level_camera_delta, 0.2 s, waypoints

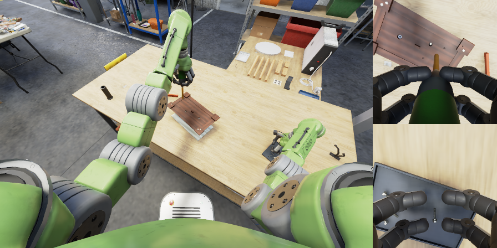R 548 758 316, -7 100 5, 50 0 86, 15, tips 18 -16 130, 18 15 131, -18 15 131, -18 -15 131. L -20 449 543, 2 100 0, -94 2 35, 8, tips 19 12 129, 18 -12 130, -18 -8 129, -18 11 129. Base. Camera 778, 0 84 54, 100 0 0

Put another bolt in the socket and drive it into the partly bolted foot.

R500501499500500500499t500500500i500499499m500500500r500500500 L500499500500500500492t499489492i501525477m501518488r501476479 B500500500
